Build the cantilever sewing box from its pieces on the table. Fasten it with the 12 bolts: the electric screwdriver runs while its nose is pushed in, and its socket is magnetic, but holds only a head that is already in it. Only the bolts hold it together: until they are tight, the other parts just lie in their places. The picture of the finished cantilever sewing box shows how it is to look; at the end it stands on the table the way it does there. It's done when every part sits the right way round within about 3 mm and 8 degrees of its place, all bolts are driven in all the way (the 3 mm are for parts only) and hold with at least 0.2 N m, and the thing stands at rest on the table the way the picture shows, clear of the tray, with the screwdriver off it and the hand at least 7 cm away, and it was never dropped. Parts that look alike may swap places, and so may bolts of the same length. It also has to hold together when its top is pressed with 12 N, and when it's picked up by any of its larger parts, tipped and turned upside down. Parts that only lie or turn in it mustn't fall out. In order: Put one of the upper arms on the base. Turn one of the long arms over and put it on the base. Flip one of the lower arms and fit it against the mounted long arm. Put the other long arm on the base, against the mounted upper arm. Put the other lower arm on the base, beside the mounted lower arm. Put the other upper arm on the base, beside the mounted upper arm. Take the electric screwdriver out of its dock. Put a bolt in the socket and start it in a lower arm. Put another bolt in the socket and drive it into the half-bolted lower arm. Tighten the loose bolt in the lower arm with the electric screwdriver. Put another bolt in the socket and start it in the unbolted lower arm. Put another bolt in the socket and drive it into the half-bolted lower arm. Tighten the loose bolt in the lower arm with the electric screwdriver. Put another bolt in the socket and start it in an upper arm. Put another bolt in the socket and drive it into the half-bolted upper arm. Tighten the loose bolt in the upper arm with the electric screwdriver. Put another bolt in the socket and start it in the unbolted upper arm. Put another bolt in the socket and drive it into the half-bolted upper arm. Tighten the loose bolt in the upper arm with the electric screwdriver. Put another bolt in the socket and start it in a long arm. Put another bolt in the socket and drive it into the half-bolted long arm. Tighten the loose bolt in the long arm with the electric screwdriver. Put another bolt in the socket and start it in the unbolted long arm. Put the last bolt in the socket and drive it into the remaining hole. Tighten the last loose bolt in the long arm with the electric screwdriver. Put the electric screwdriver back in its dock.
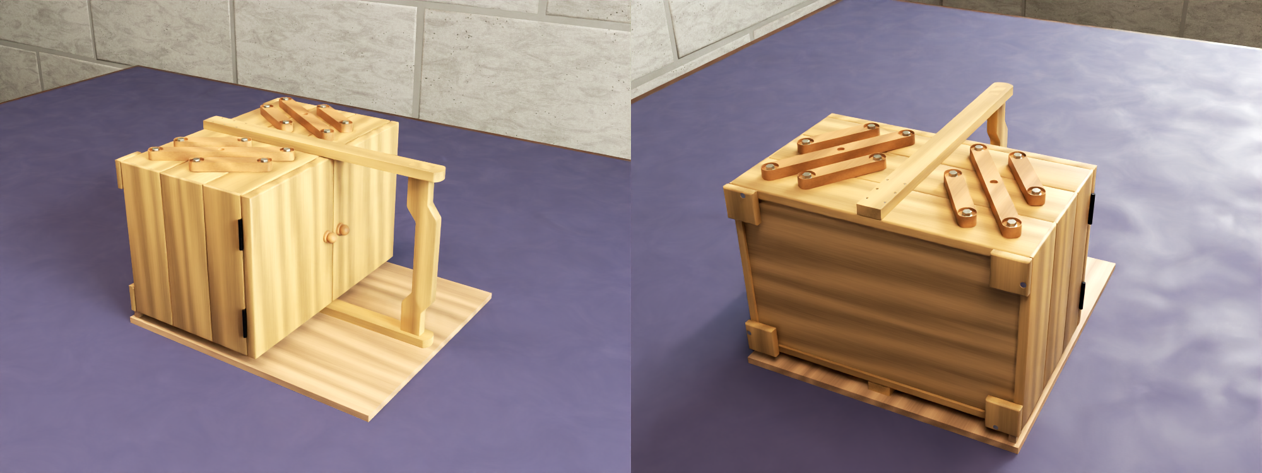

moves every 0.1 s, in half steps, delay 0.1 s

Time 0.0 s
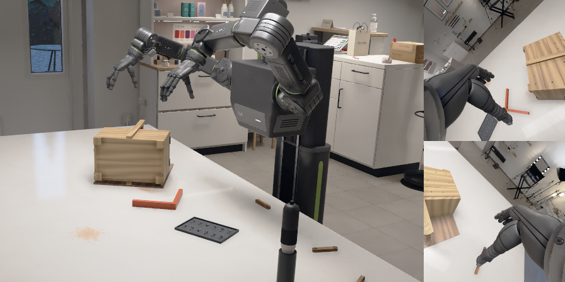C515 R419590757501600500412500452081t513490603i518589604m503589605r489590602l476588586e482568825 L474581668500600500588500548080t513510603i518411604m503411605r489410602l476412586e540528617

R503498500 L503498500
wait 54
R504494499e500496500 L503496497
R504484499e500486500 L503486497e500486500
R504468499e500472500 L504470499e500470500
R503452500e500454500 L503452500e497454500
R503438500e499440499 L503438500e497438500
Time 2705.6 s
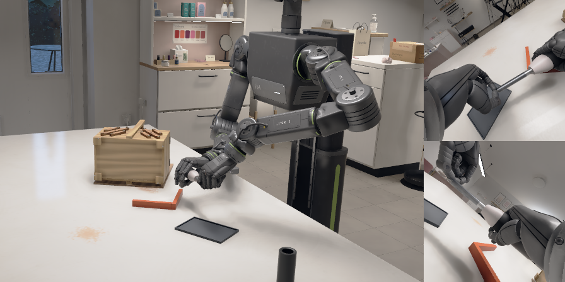C515 R482642636449571452448430451000t513538602i517547604m504528597r489539603l476540591e515625745 L502636612490597520588500547000t514467590i516454592m506463553r492464547l481465543e592568585

Lt500506500i499494500m500500501r500500501l500500501
Li499494500m500501505r500501504l500500502
Lt500503500m500502506r500501503l500501503
Li500499500m500501506r500502505l501502505
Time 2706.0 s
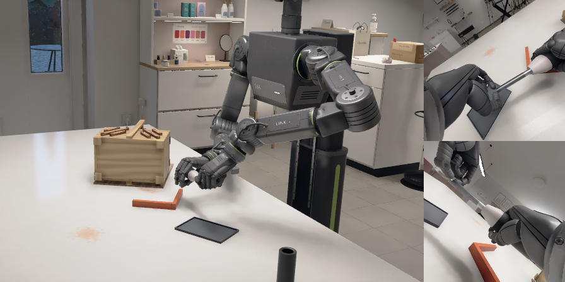C515 R482642636449571452448430451000t513538602i517547604m504528597r489539603l476540591e515625745 L502636612490597520588500547003t514472590i515448591m506464557r492465550l481466545e592568585

Li500501500m499500505r500500503l501501503
Rm500500501 Lr500499503l500500502
Lr500500502l500500501
Lm500499501l500500501
Lr500501502l501501502
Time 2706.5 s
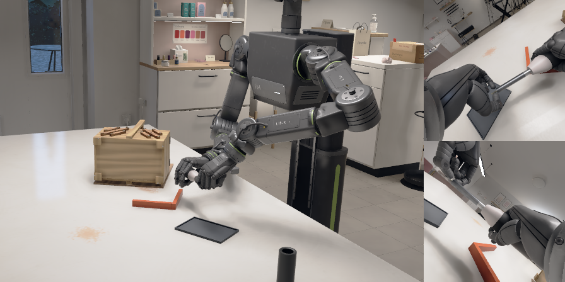C515 R482642636449571452448430451000t513538602i517547604m504528598r489539603l476540591e515625745 L502636612490597520588500547003t514472590i515449592m505464562r492466555l482467549e592568585

hold
Rm500500499 Ll500500501
hold
hold
hold
hold
Rm500500501
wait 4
Rm500500499
hold
hold
hold
Rm500500501
hold
hold
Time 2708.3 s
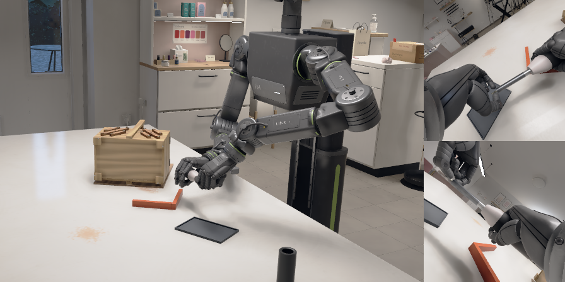C515 R482642636449571452448430451000t513538602i517547604m504528598r489539603l476540591e515625745 L502636612490597520588500547003t514472590i515449592m505463562r492466556l482467550e592568585

hold
L501496501
R501498504 L501492499
R498498507m500500499 L504482493
R497496511 L506466480497502500500
R497496514 L509450466496504498500
R494496517 L510432447492506497500
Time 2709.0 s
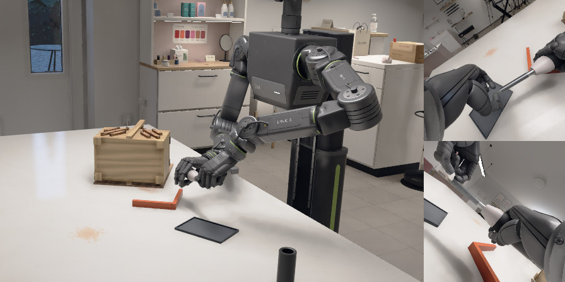C515 R481642637449571452448430451000t513538602i517547604m504528597r489539603l476540591e514625746 L502633610490598519589500546003t514472590i515449592m505463562r492466556l482467550e595565584

R492498518 L510420430490508495500
R491496520500498500500m500500501 L509410417487508495500
R491490520501496504500e480496519 L511406410486510494500
R484478521504492510500 L510404405486510494500
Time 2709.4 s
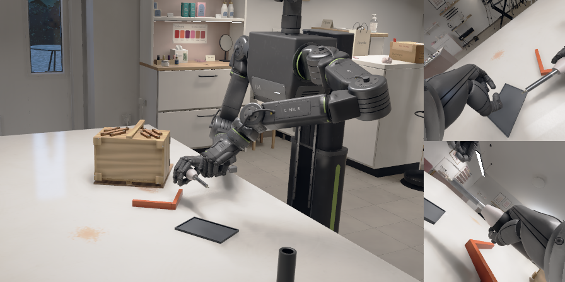C515 R480641640449571452449430451000t513538602i517547604m504528597r489539603l476540591e513625749 L504620598493599514590500543003t514472590i515449592m505463562r492466556l482467550e601558584

R478464521507488516500 L508402404486512494500
R471448522508484523500 L508402404486512494500
R467436523511478529500 L510404408486510494500
R464428523512476533500 L509412417487510495500
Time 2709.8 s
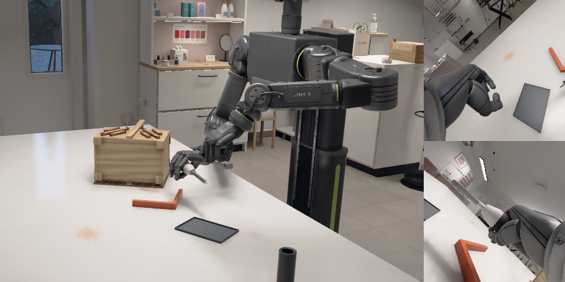C515 R476636643446568451459427445000t513538602i517547604m504528598r489539603l476540591e505623754 L505605581497600507593500537003t514472590i515449592m505463562r492466556l482467550e604554585

R461426523513474534500e418456539 L508422429487508495500
R461424523513474537500 L506442448492506497500
R461424523513472537500m500500499 L505462465493504498500
R461424523513472537500 L503478483
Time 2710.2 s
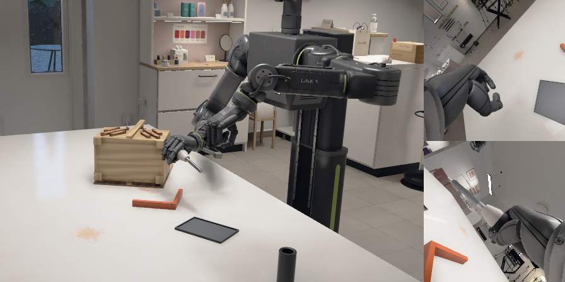C515 R470624646440560447483426435000t513538602i517547604m504528598r489539603l476540591e493615761 L506593570500600501595500533003t514472590i515449592m505463562r492466556l482467550e603552585

R461424523515472536500
R461424526515474536500
R461422526515474536500e425416538
R461422526513472534500m500500501
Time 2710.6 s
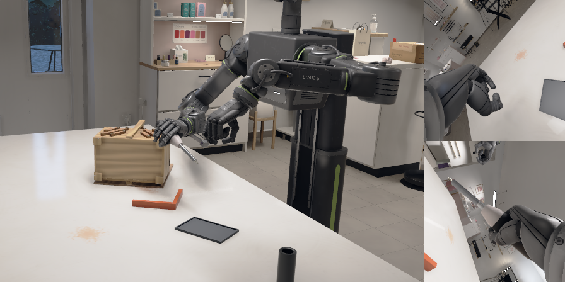C515 R463611649437552442509431428000t513538602i517547604m504528597r489539603l476540591e480604767 L507591568500600500595500532003t514472590i515449592m505463562r492466556l482467550e604552585

R460422524512472536500
R460422524512472536500
R458426526515472536500
R453432528515474536500
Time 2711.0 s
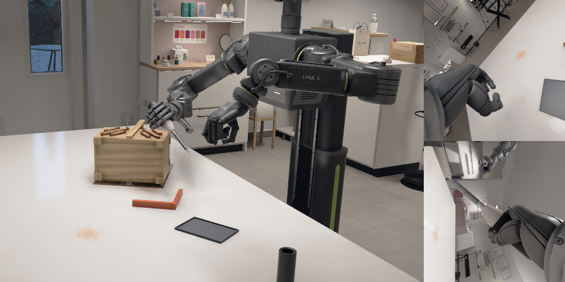C515 R456599652437543436534440427000t513538602i517547604m504528598r489539603l476540591e471589773 L507591568500600500595500532003t514472590i515449592m505463562r492466556l482467550e604552585

R447442531515474536500
R440454535515472536500
R432464539515472536500
R427474542515472536500m500499499
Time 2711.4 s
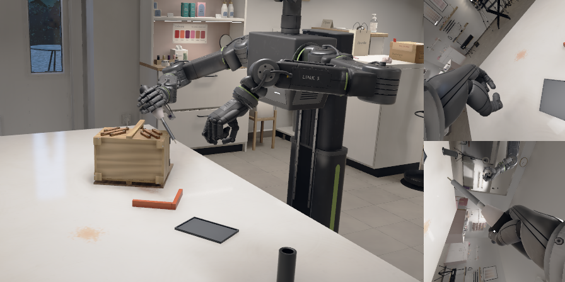C515 R447590657439535429556456430000t513538602i517547604m504528598r489539603l476540591e467576779 L507591568500600500595500532003t514472590i515449592m505463562r492466556l482467550e604552585

R422480543513474534500
R421482542513474534500e497486506 L501498501
R421484542515474536500
R421484542515474536500
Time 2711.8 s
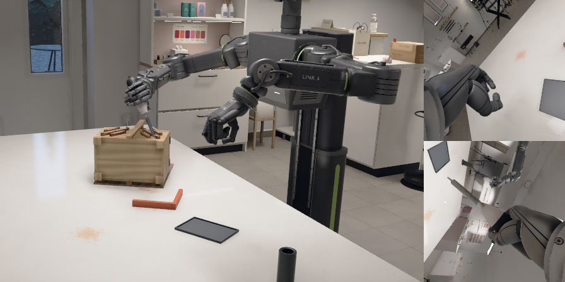C515 R435586663444528422574474437000t513538602i517547604m504528597r489539603l476540591e466573781 L507591568500600500595500532003t514472590i515449592m505463562r492466556l482467550e604552585

R421482542515474536500
R421482542515474536500
R423484540515474536500
R424486539513474534500
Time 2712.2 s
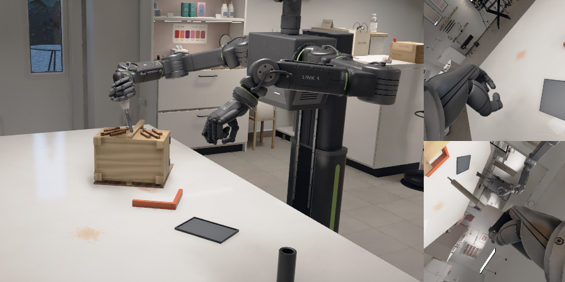C515 R422584669451524416586496448000t513538602i517547604m504528597r489539603l476540591e464571778 L507591568500600500595500532003t514472590i515449592m505463562r492466556l482467550e604552585

R431490535513476531500
R444496528511482526500
R460500522509486519500
R477504514507492513500
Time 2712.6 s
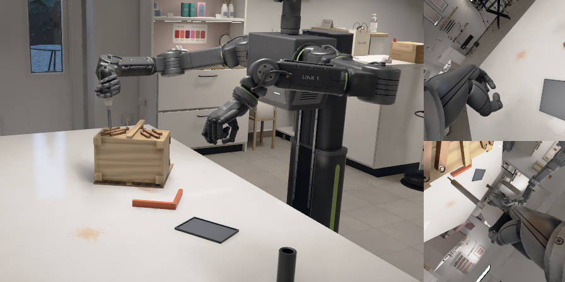C515 R411582674458521412591514460000t513538602i517547604m504528597r489539603l476540591e462568771 L506591568500600500595500532003t514472590i515449592m505463562r492466556l482467550e604552585

R488504508
hold
hold
hold
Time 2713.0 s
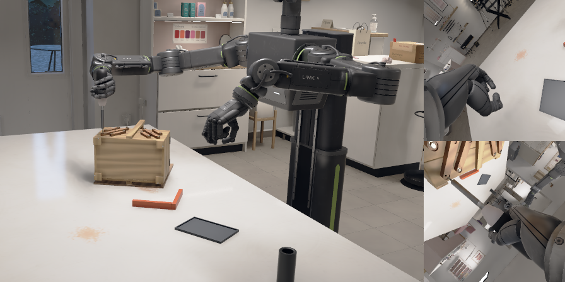C515 R408583675460521411591519463000t513538602i517547604m504528597r489539603l476540591e461568770 L507591568500600500595500532003t514472590i515449592m505463562r492466556l482467550e604552585

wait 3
Rm501500500
hold
hold
Rm500498499
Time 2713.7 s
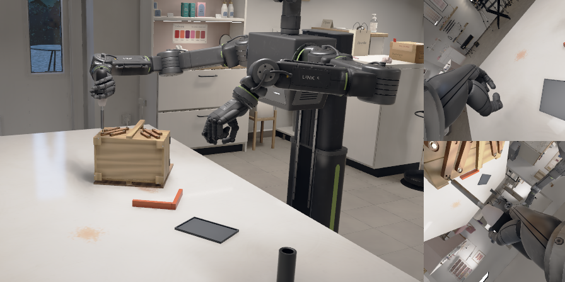C515 R408583675460521411591519463000t513539602i517547604m505528597r489539603l476540591e461568770 L507591568500600500595500532003t514472590i515449592m505463562r492466556l482467550e604552585

hold
hold
Rm500499499
Rt498512495
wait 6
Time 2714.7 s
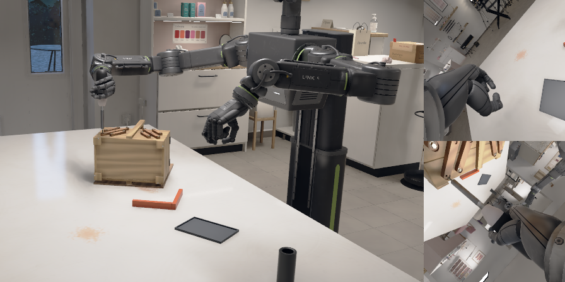C515 R408583675460521411591519463000t513539602i517547604m505528597r489539603l476540591e461568770 L507591568500600500595500532003t514472590i515449592m505463562r492466556l482467550e604552585

hold
hold
hold
hold
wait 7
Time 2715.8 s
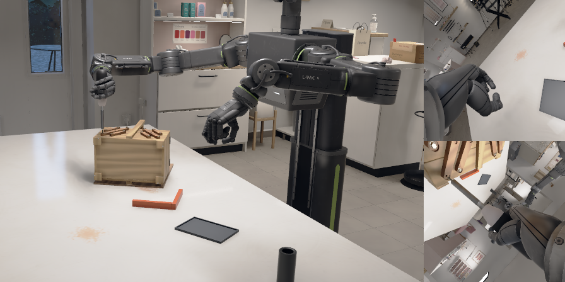C515 R408583675460521411591519463000t513539602i517547604m505528597r489539603l476540591e461568770 L507591568500600500595500532003t514472590i515449592m505463562r492466556l482467550e604552585

hold
hold
hold
hold
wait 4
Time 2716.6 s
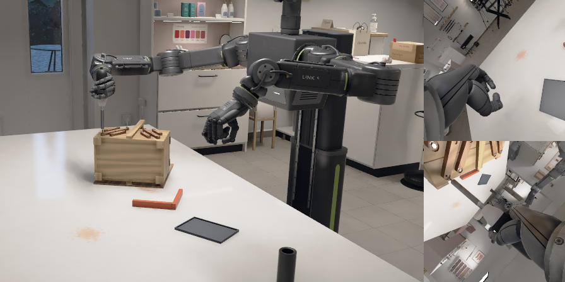C515 R408583675460521411591519463000t513539602i517547604m505528597r489539603l476540591e461568770 L507591568500600500595500532003t514472590i515449592m505463562r492466556l482467550e604552585

hold
hold
hold
hold
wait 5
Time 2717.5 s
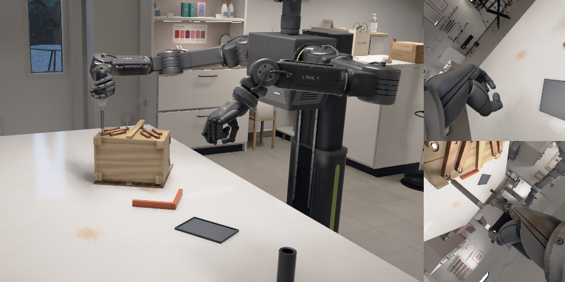C515 R408583675460521411591519463000t513539602i517547604m505528597r489539603l476540591e461568770 L507591568500600500595500532003t514472590i515449592m505463562r492466556l482467550e604552585

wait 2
R501500501
hold
R503502500
R504502502
R504502502
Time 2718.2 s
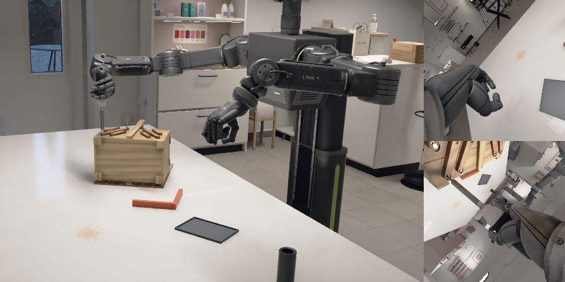C515 R408584675460521411591519463000t513539602i517547604m505528597r489539603l476540591e461568770 L507591568500600500595500532003t514472590i515449592m505463562r492466556l482467550e604552585

R503502503l501499500
hold
R503500503
R503500503
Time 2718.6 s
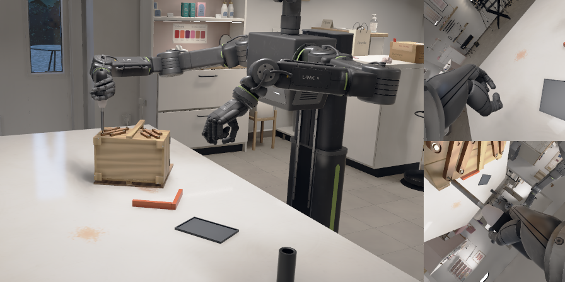C515 R408585675460521411591519463000t513539602i517547604m505528597r489539603l476540592e461569770 L507591568500600500595500532003t514472590i515449592m505463562r492466556l482467550e604552585

R503500503
R501500501
R501500501
R503500500
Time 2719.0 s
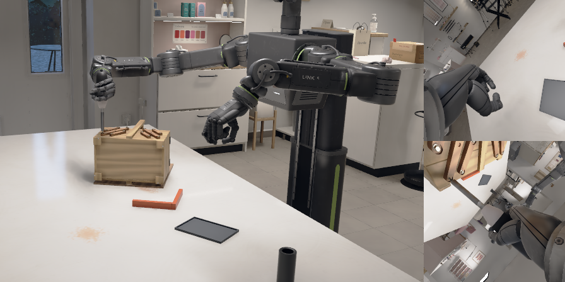C515 R408585675460521411591519463000t513539602i517547604m505528597r489539603l476540592e461569770 L507591568500600500595500532003t514472590i515449592m505463562r492466556l482467550e604552585

R504500502
hold
R503500503
hold
